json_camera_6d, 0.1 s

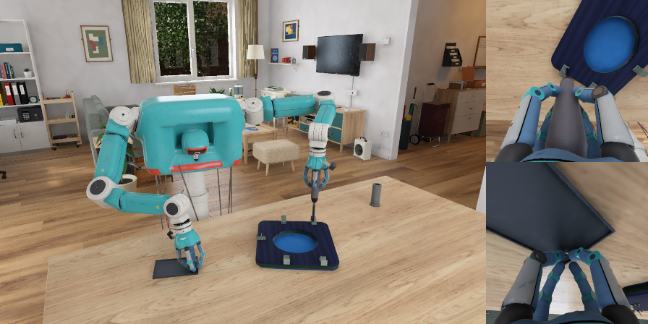R -165 350 1119, 25 96 11, 97 -25 1, 13, tips 0 -13 123, 13 0 123, 0 13 123, -14 0 123. L 284 90 1306, 1 94 33, -30 32 -90, 22, tips 0 17 122, 18 0 122, 0 -18 122, -17 0 122. Base. Camera 703, -2 -95 -32
{"right": {"position": [-0.165, 0.350, 1.119], "rotation": [-0.035, -0.103, 0.994, 0.969, -0.248, 0.008], "gripper": 0.013, "thumb": [0.000, -0.013, 0.123], "index": [0.013, 0.000, 0.123], "middle": [0.000, 0.013, 0.123], "ring": [-0.014, 0.000, 0.123]}, "left": {"position": [0.284, 0.090, 1.306], "rotation": [0.955, 0.090, -0.282, -0.295, 0.320, -0.900], "gripper": 0.022, "thumb": [0.000, 0.017, 0.122], "index": [0.018, 0.000, 0.122], "middle": [0.000, -0.018, 0.122], "ring": [-0.017, 0.000, 0.122]}, "base": [0.000, 0.000, 0.000]}

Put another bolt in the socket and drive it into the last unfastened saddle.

{"right": {"position": [-0.165, 0.350, 1.119], "rotation": [-0.035, -0.104, 0.994, 0.969, -0.248, 0.008], "gripper": 0.015, "thumb": [0.000, -0.015, 0.124], "index": [0.014, 0.000, 0.123], "middle": [0.000, 0.013, 0.123], "ring": [-0.013, 0.000, 0.123]}, "left": {"position": [0.283, 0.090, 1.305], "rotation": [0.955, 0.089, -0.282, -0.296, 0.321, -0.900], "gripper": 0.007, "thumb": [0.001, -0.014, 0.098], "index": [-0.024, -0.003, 0.082], "middle": [0.002, 0.025, 0.080], "ring": [0.024, -0.003, 0.083]}, "base": [0.000, 0.000, 0.000]}
